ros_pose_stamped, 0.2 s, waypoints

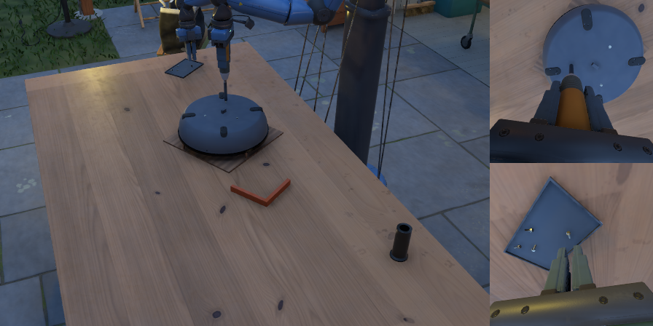R 387 -464 810, 5 25 -97, -98 20 0, 10. L 499 14 1018, -1 1 -100, 72 70 0, 34. Base. Camera 1331 1519 1855, -42 -69 -59, -85 52 -1
right_pose: {position: {x: 0.3868, y: -0.4635, z: 0.8101}, orientation: {x: -0.627, y: 0.768, z: 0.082, w: 0.101}}
right_gripper: {position: 0.0097}
left_pose: {position: {x: 0.4993, y: 0.0144, z: 1.0176}, orientation: {x: -0.390, y: -0.921, z: -0.003, w: 0.007}}
left_gripper: {position: 0.0338}
base: {forward: 0.0000, left: 0.0000, turn_left: 0.000}

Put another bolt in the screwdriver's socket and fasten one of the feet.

right_pose: {position: {x: 0.3866, y: -0.4636, z: 0.8101}, orientation: {x: -0.627, y: 0.768, z: 0.082, w: 0.102}}
right_gripper: {position: 0.0098}
left_pose: {position: {x: 0.4994, y: 0.0143, z: 1.0153}, orientation: {x: -0.390, y: -0.921, z: -0.004, w: 0.006}}
left_gripper: {position: 0.0221}
